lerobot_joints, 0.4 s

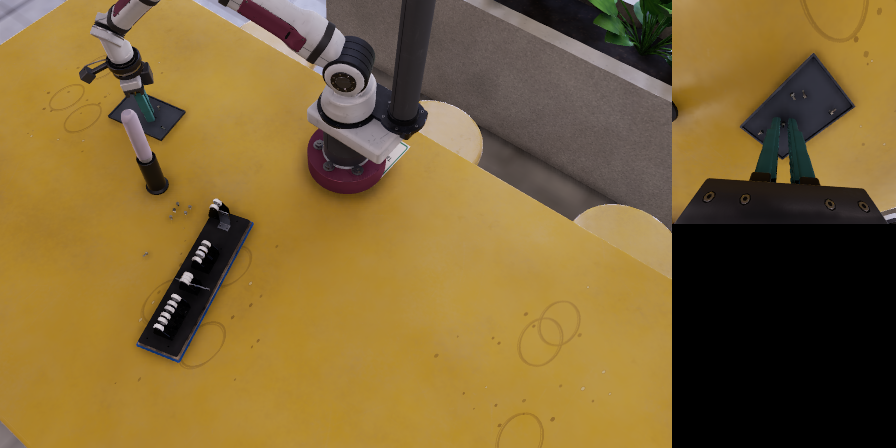R joints 66 53 83 -17 55 140, 181 -424 782, -5 4 -100, -63 -78 0, 11. Camera 673 495 1875, -41 -32 -85, -62 79 0
{"j1.pos": 66.2, "j2.pos": 53.2, "j3.pos": 82.8, "j4.pos": -16.6, "j5.pos": 54.7, "j6.pos": 139.7, "grip.pos": 14}

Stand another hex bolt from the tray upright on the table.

{"j1.pos": 66.2, "j2.pos": 54.3, "j3.pos": 82.3, "j4.pos": -16.3, "j5.pos": 53.8, "j6.pos": 140.0, "grip.pos": 14}
